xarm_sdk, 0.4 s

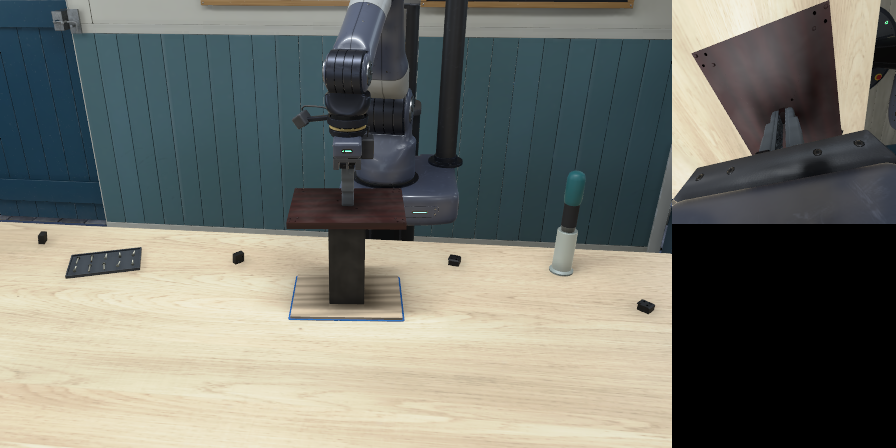R 481 -50 211, -1 0 -100, -100 -8 1, 7. Base. Camera 1507 50 649, -90 -11 -43, -11 99 -1
arm.set_servo_cartesian([480.8, -50.4, 211.2, 179.5, 0.1, -85.6])
arm.set_gripper_position(58)
base.move(0.0, 0.0, 0.0)

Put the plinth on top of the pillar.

arm.set_servo_cartesian([481.0, -50.5, 204.9, 179.5, -0.4, -85.9])
arm.set_gripper_position(1)
base.move(-0.1, -0.1, 0.0)
